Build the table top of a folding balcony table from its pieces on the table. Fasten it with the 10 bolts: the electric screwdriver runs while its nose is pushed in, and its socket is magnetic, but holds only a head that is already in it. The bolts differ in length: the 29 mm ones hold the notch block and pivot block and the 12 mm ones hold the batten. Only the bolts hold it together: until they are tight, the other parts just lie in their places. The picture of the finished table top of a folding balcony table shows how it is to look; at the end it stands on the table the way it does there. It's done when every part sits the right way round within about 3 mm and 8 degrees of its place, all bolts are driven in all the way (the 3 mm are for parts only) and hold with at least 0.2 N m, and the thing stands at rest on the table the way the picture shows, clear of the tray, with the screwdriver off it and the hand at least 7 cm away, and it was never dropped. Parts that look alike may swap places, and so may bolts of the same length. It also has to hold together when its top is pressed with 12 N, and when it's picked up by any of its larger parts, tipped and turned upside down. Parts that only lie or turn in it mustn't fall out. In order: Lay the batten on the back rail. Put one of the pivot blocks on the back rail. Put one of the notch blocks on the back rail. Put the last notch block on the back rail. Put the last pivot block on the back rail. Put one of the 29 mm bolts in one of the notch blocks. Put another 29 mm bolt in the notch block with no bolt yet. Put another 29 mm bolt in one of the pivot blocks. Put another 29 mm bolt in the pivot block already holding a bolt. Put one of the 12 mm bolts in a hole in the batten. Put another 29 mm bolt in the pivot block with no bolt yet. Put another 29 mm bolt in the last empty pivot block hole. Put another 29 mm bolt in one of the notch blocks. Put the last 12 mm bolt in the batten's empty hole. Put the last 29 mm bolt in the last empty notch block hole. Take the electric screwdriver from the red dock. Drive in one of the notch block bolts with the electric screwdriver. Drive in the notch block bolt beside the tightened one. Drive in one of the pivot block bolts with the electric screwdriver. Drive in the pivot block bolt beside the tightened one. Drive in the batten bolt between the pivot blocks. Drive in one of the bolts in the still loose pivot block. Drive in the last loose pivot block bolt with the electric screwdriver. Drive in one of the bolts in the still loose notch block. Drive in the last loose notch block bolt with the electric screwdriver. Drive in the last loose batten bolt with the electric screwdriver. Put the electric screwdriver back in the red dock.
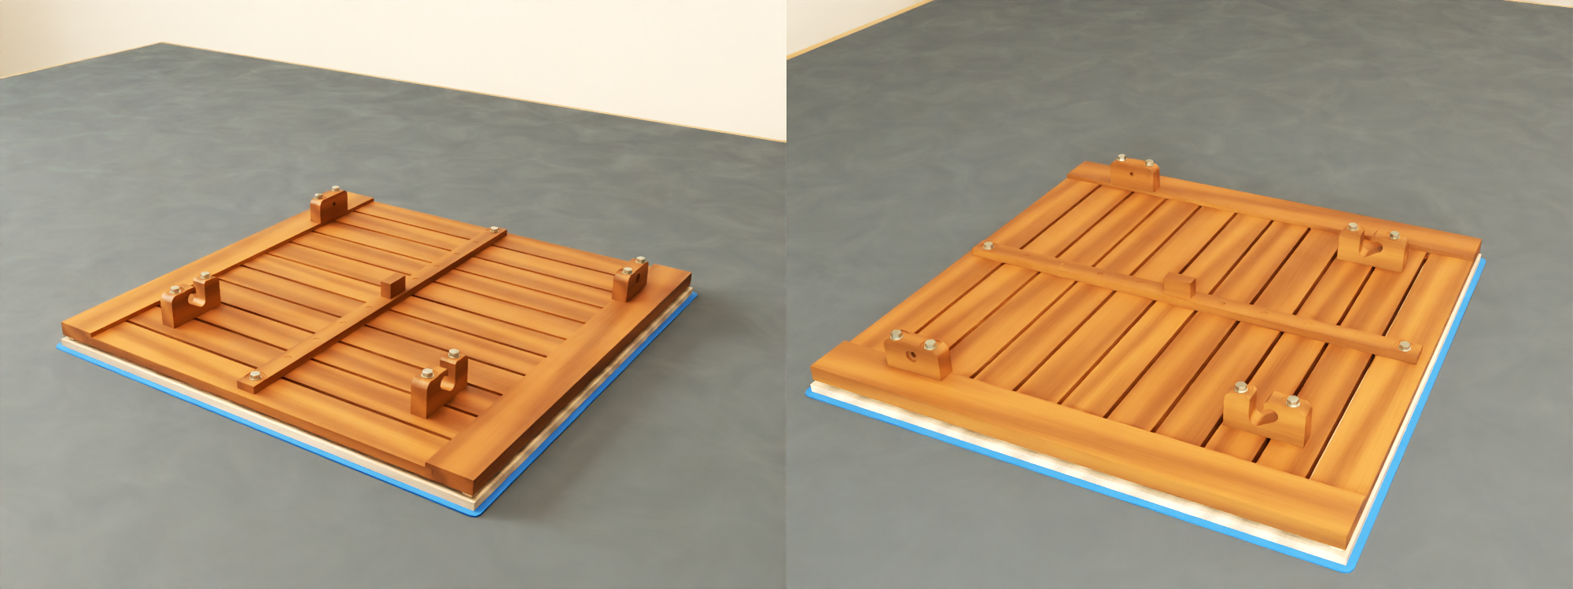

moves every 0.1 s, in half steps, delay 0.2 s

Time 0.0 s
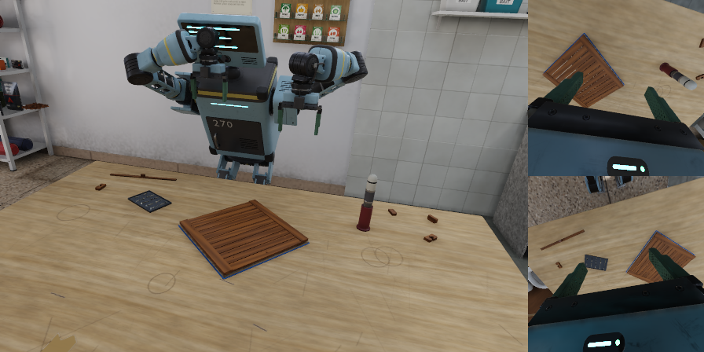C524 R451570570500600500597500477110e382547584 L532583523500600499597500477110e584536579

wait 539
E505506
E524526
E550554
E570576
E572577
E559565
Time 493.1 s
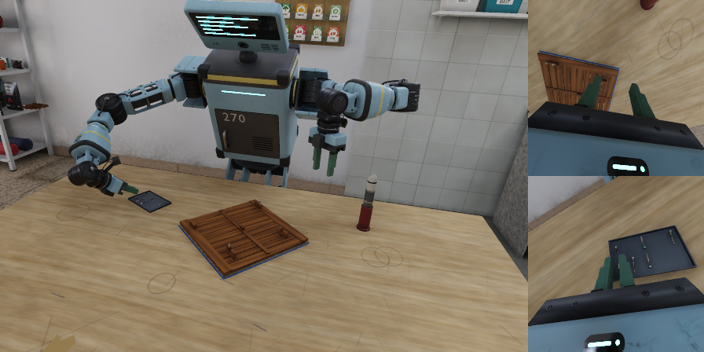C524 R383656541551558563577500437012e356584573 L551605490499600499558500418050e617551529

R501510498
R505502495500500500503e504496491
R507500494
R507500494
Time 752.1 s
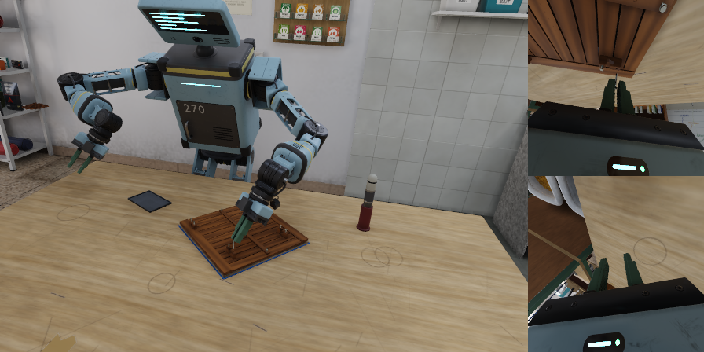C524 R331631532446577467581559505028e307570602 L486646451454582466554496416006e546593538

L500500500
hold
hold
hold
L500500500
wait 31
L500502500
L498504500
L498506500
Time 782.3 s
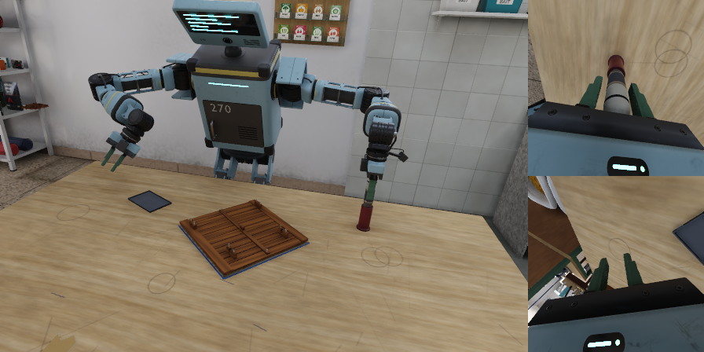C524 R359631539446577467581559505028e334570609 L596630504500600500476500403050e610566579

L500498500500500500460
L500498500500500500460
L500500500500500500469
hold
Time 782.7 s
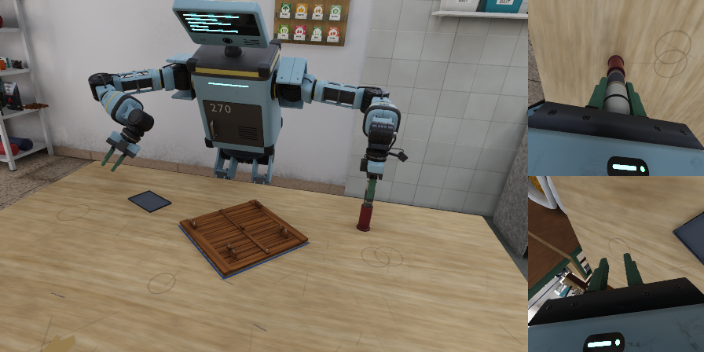C524 R359631539445577467581559505028e334570609 L596630504500600500476500403031e610566579

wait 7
L500494500
L500480498
L500458498
L500434502
L500422502
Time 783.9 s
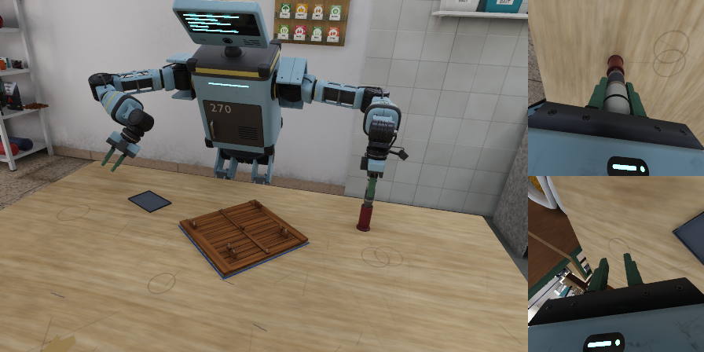C524 R359631539445577467581559505028e334570609 L596628504500600500476500403031e610566579

L502422501
L495430497
L475438490e491498480
L448456482
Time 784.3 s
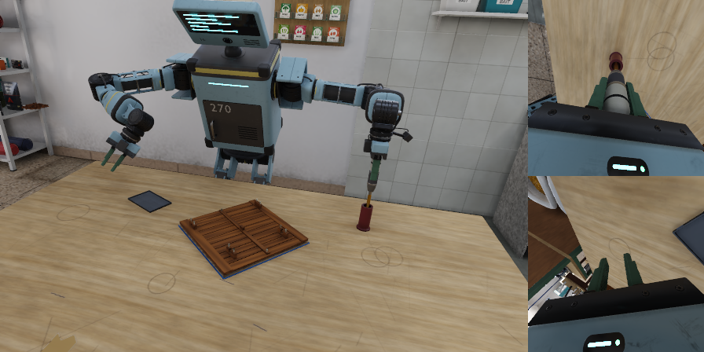C524 R359631539445577467581559505028e334570609 L596610504500600500476500403031e611563579

L422478474
L404500470e470524444
L402502469
L403504466
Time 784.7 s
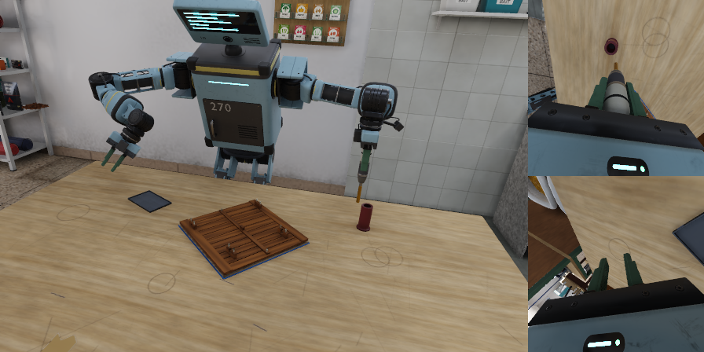C524 R359632539445577467581559505028e335569609 L583604500500600500476500403031e607565572

L403510464
L400514463
L401510467
L404508468
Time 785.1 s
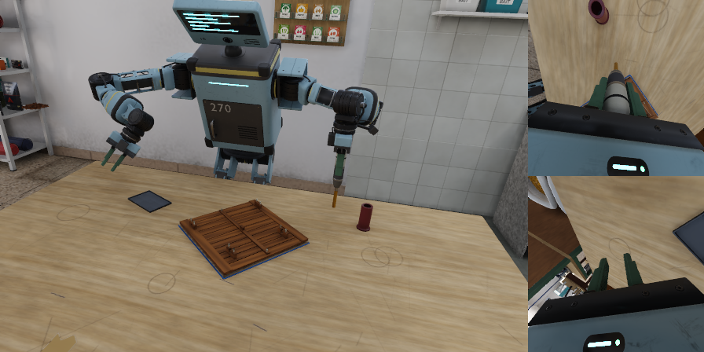C524 R359631539445577467581559505028e334570609 L559607491500600500476500403031e595572555

L406512468e440510447
L405514466
L406512470
L422516476
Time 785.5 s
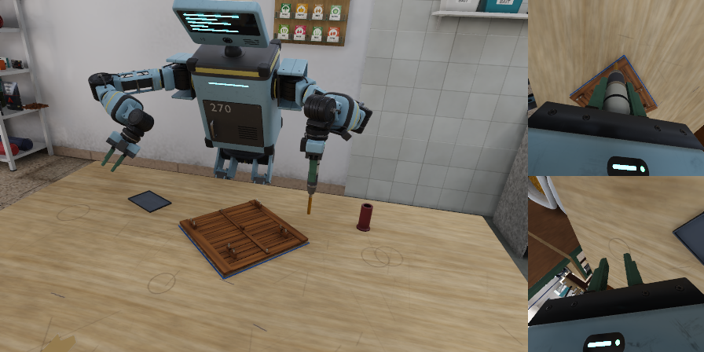C524 R359632539445577467581559505028e334570609 L538610484500600500476500403031e581575543

L451528483
L477534489
L493530496
L498518500
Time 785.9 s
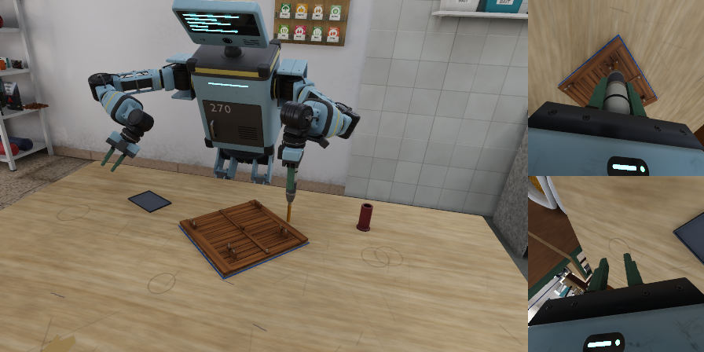C524 R359631539445577467581559505028e334570609 L526615479500600500476500403031e572578538

L500506500
hold
hold
hold
hold
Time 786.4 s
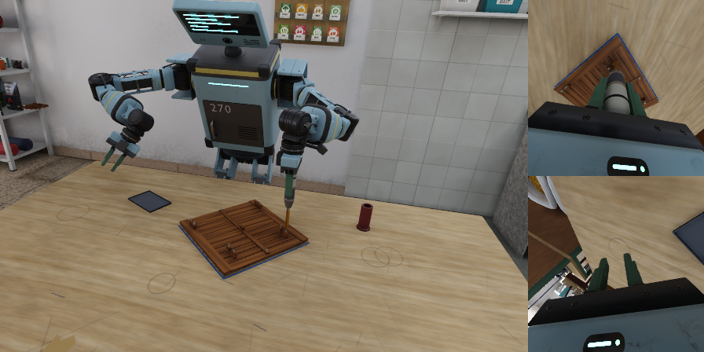C524 R359631539446577467581559505028e334570609 L526618479500600500476500403031e572579539

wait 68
L500500500
L498502500
L498504500
L498504500
L500504498
L500502500
